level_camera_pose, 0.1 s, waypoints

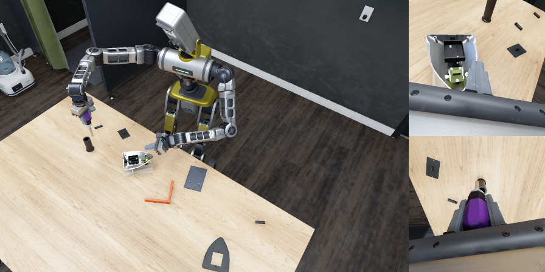R -543 1196 1089, 0 100 0, -40 0 -92, 32. L -244 1349 1039, -87 49 8, 10 1 100, 0. Base. Camera 2222, 4 76 64, 100 -5 0
R364799522500600500460500408032 L439837510413549508510501600000 B500500500

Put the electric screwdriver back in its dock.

R357802525500600500476500403022
